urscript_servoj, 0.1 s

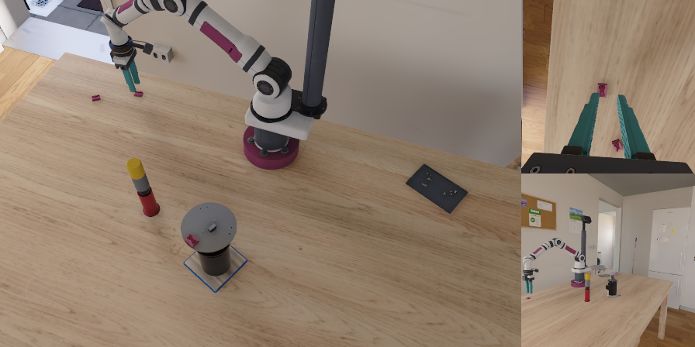R joints 96 53 74 -17 63 -32, -53 -492 59, 0 2 -100, 99 15 1, 27. Camera 844 283 1118, -54 -20 -82, -34 94 -1
servoj([1.6798, 0.9226, 1.2953, -0.2964, 1.0986, -0.5543])
rq_move(168)

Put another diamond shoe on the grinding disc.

servoj([1.6986, 0.9607, 1.2910, -0.2761, 1.0338, -0.5473])
